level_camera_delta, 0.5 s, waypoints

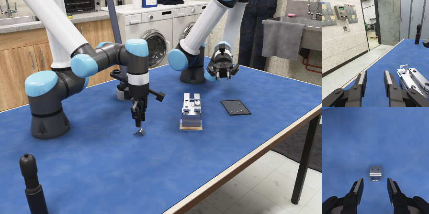R -84 522 977, 0 100 0, -24 0 -97, 44. L 247 403 1114, -17 14 -98, -98 12 19, 32. Camera 592, -1 44 90, 100 1 0

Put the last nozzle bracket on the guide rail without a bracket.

R499540500500500501500 L500500500500500500500
